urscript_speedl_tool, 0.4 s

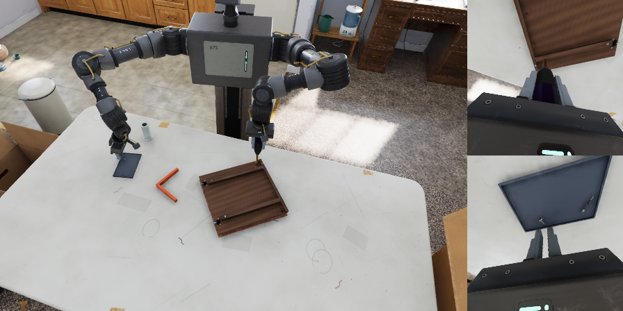R -542 1130 953, -27 96 3, -10 0 -100, 11. L 114 953 864, 0 100 0, -99 0 11, 33. Base. Camera 1166, 1 76 65, 100 -1 0

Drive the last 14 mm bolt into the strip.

speedl(in_tool([0.000, 0.000, 0.000, 0.00, 0.00, 0.00]), a=5) # right
rq_move(206) # right
speedl(in_tool([0.000, 0.000, 0.022, 0.00, 0.00, 0.00]), a=5) # left
rq_move(254) # left
set_base([0.000, 0.000, 0.000])
